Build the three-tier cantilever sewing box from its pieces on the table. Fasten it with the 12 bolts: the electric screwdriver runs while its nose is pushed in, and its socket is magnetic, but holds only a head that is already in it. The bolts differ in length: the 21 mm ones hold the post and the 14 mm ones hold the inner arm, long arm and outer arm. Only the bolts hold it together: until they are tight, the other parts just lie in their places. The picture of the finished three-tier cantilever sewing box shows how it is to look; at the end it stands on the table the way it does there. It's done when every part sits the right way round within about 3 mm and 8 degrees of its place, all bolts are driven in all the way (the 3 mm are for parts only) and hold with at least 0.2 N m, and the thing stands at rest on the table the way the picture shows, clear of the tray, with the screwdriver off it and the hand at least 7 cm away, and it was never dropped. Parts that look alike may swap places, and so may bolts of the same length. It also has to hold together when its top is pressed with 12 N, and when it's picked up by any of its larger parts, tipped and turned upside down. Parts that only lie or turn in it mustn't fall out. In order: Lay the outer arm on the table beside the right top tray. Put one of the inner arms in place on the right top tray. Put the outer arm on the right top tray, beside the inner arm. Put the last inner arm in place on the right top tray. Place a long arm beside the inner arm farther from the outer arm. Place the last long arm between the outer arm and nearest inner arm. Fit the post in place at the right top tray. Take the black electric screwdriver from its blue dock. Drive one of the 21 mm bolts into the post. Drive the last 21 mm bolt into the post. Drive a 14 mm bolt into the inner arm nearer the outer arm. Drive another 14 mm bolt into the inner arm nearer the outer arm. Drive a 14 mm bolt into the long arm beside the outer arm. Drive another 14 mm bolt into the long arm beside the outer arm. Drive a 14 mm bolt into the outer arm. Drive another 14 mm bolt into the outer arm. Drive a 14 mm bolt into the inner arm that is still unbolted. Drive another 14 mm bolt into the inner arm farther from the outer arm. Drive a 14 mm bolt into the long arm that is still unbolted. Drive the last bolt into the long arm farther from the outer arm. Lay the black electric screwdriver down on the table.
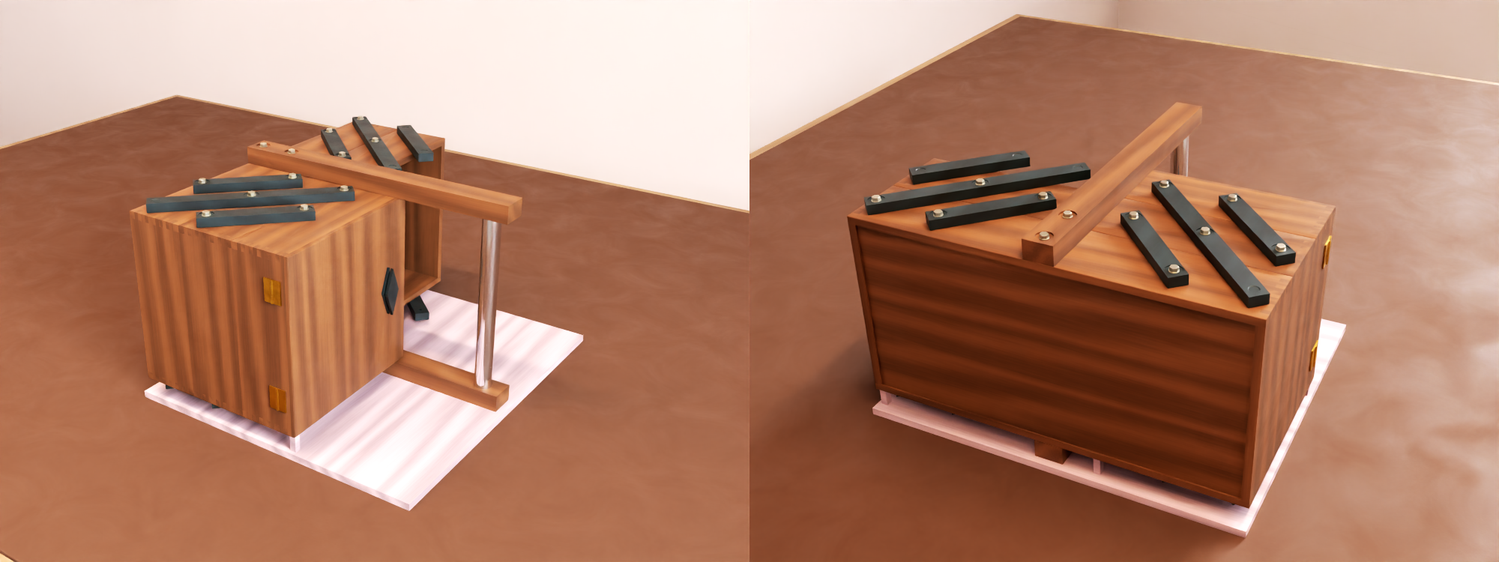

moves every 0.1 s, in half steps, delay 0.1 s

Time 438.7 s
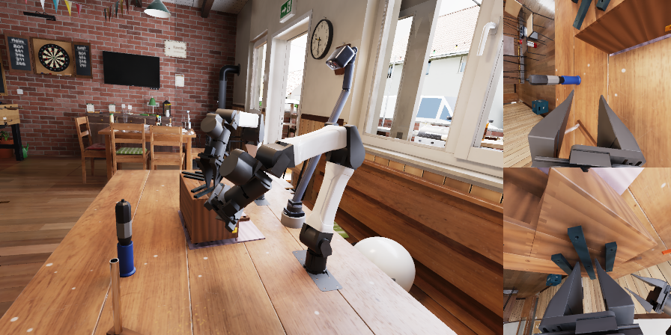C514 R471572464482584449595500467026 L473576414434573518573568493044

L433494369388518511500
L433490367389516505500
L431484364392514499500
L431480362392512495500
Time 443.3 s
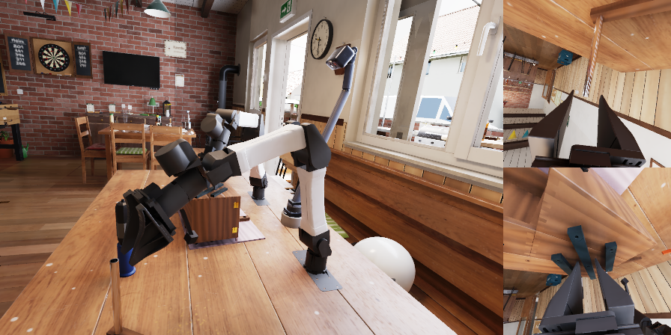C514 R471572464482584449595500467026 L442579360439553441569499428044

L461518468
L466506475
L472496481495502506484
hold
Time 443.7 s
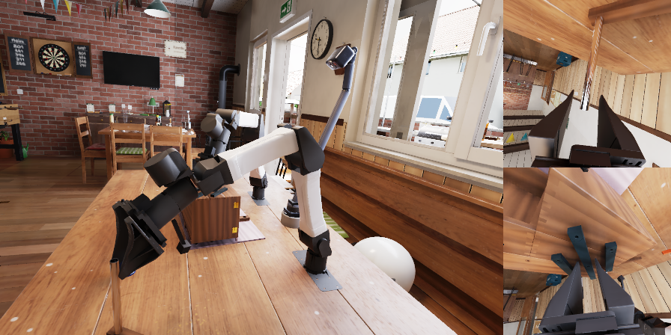C514 R471572464482584449595500467026 L439583357440554441569499428044

hold
hold
L485494488498502504492
hold
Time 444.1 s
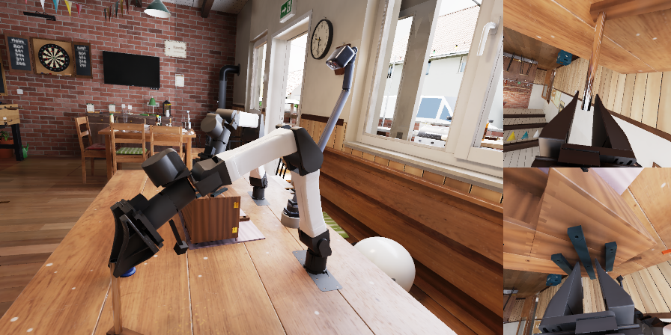C514 R471572464482584449595500467026 L438582357439553441569499428021

L487496489498502504480
hold
hold
hold
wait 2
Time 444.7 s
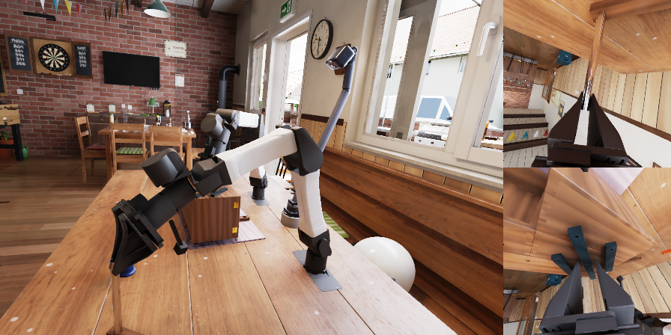C514 R471572464482584449595500467026 L438582357439553441569499428015

hold
hold
hold
L487496491
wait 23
L487488491
R504496502504500496500 L493454493495502506500
R503490506507500495500 L499414494493502509500
R504478504505504492500 L500390496
R500464502501510490500 L502372498493502511500
R487440511489528489500 L497356512496502520500
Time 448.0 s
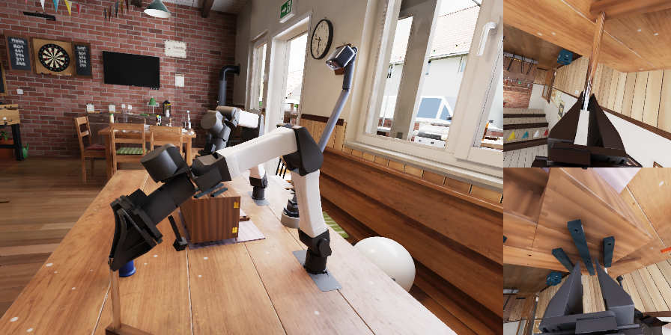C514 R471568463482584449594500467026 L438577357438552441569499428015

R472418523473548489513 L493342527497502528500
R454408536461564486500 L483318549498504542500
R443398545449576483500 L473294566498506556500
R441384548439580486500 L471280588497508566500
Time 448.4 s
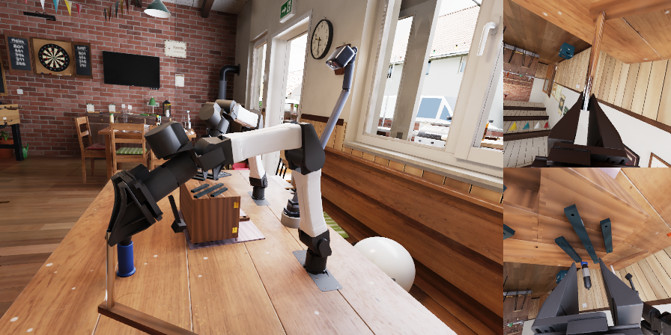C514 R467561467476581446585491449039 L436562359434546441569506428015

R443378545431580487500 L474278602499512568500
R448384539425578486500 L481298607503514567500
R448394535423576484500 L488316603508514565500
R446400533421572482500 L494324602509514567500
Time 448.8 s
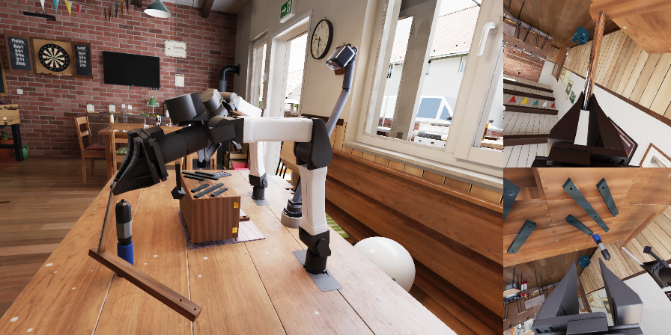C514 R460547475460566437563470428039 L433542373422531446561522424015

R444400533417570482500 L498328604513516570500
R444398535415566483500 L503326611515518572500
R448396541411564483500 L506330617517522572500
R451394547409560487500 L510336622521524572500
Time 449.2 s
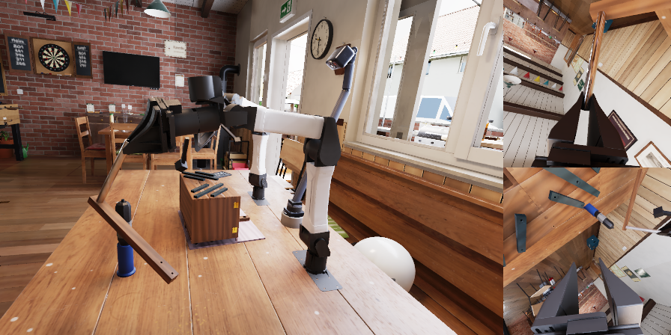C514 R454537482445550433537443427039 L432525387413514453549540422015

R452392554407556489500 L514340626525528573500
R454392560404552490500 L517348628529530571500
R455390566404548494500 L521352629533534572500
R461392570408544497500 L523358633537536572500
